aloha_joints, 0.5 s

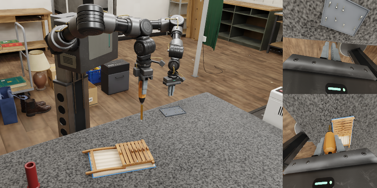R joints 120 23 -114 104 -72 24 -64, 520 -185 302, 0 -1 -100, 79 -61 1, 31. L joints 98 36 -126 108 -58 -3 -52, 480 281 82, 0 -1 -100, -53 -85 1, 9. Torso joints 739. Base. Camera 1047 -1162 829, -43 79 -44, 87 50 5
[1.710, 0.622, -2.194, 1.892, -1.016, -0.053, -0.911, 0.08, 2.092, 0.408, -1.988, 1.809, -1.265, 0.414, -1.122, 0.28, 0.739, 0.000, 0.000, 0.000]

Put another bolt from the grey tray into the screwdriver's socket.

[1.692, 0.497, -2.165, 1.798, -1.025, -0.010, -0.953, 0.09, 2.127, 0.527, -2.008, 1.916, -1.276, 0.397, -1.053, 0.00, 0.739, 0.000, 0.000, 0.024]
